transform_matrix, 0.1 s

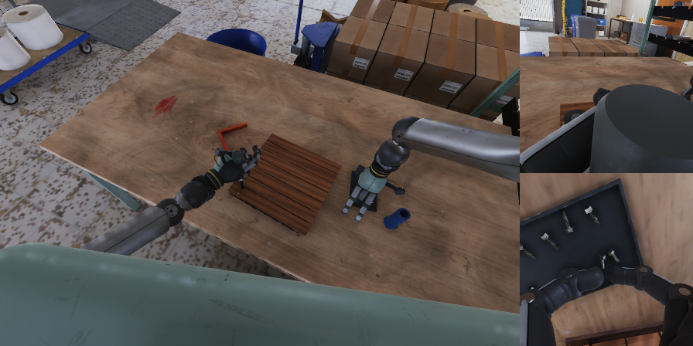R 524 -294 17, -11 6 -99, -90 42 12, 4, tips 0 -12 129, 23 102 129, 0 10 130, -23 101 131. L 553 80 190, 77 -64 2, -64 -77 5, 0, tips 0 -3 137, 23 31 54, 0 16 78, -23 34 49. Base. Camera 121 9 768, 51 7 -86, 14 -99 0
right matrix: -0.421 -0.901 -0.109 0.524 -0.907 0.417 0.057 -0.294 -0.006 0.123 -0.992 0.017; gripper: 0.004; thumb: 0.000 -0.012 0.129; index: 0.023 0.102 0.129; middle: 0.000 0.010 0.130; ring: -0.023 0.101 0.131
left matrix: 0.015 -0.641 0.767 0.553 0.046 -0.766 -0.641 0.080 0.999 0.045 0.018 0.190; gripper: 0.000; thumb: 0.000 -0.003 0.137; index: 0.023 0.031 0.054; middle: 0.000 0.016 0.078; ring: -0.023 0.034 0.049
base: 0.000 0.000 0.000

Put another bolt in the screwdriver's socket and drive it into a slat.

right matrix: -0.483 -0.869 -0.106 0.523 -0.876 0.478 0.065 -0.294 -0.006 0.124 -0.992 0.012; gripper: 0.005; ring: -0.023 0.103 0.128
left matrix: 0.007 -0.643 0.766 0.552 0.056 -0.765 -0.642 0.080 0.998 0.047 0.031 0.186; thumb: 0.000 -0.018 0.131; index: 0.022 -0.010 0.021; middle: 0.001 -0.012 0.019; ring: -0.022 -0.012 0.019
